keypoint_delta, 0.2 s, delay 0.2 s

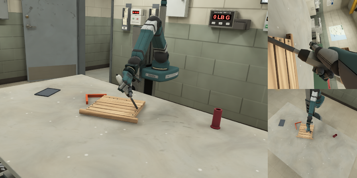R -65 392 1164, -57 77 -29, 18 -23 -96, 0, tips 65 96 79, 21 32 68, 4 34 59. Base. Camera 501, 2 29 96, 100 -6 0

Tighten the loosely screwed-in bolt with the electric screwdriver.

R504477507480479486483479487t499500501i501502495m501505495 B500500500
